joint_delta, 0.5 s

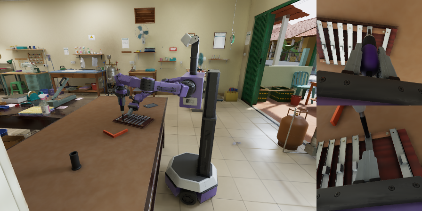R joints 80 5 74 59 139 30 -77, 583 176 51, 13 85 -52, 99 -15 0, 0. L joints 106 42 76 77 -44 -107 -36, 593 258 179, 1 -1 -100, 97 -22 1, 30. Torso joints 674. Base. Camera -65 1325 581, 29 -90 -33, -95 -30 0

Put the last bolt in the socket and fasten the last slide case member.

R542518482538493505538500 L537492512482552436546470 T501 B500500500
